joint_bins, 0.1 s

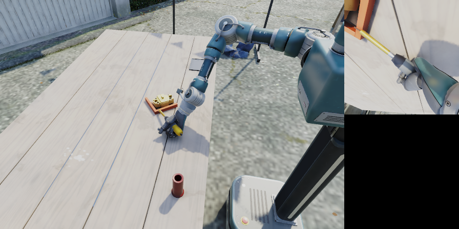R joints 90 24 -131 93 30 -21 -96, 618 24 795, 77 59 -22, -22 -7 -97, 0, tips 10 51 119, 20 37 118, 7 40 72, -10 40 71, -22 38 68. Torso joints 663. Base. Camera 422 677 1538, 15 -71 -69, -98 -20 -1

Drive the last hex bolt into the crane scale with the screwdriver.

126 130 130 129 125 127 129 1 128 128 128 128 128 128 128 128 128 128 128 128 128 128 128 128 128 128 128
